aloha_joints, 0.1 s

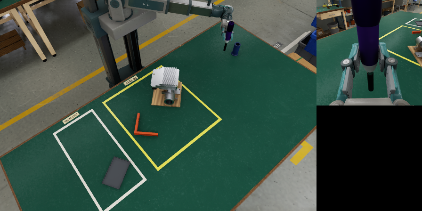R joints -49 79 116 116 -88 -94 -79, 658 351 230, 70 -71 -2, -71 -70 0, 29. Torso joints 635. Base. Camera 1282 -608 1185, -45 31 -84, 62 78 -5
[-0.850, 1.381, 0.116, 0.116, -1.540, -1.640, -1.384, 0.30, 0.635, 0.000, 0.000, 0.000]

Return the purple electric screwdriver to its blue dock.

[-0.920, 1.380, 0.127, 0.127, -1.552, -1.581, -1.384, 0.00, 0.635, 0.000, 0.000, 0.000]
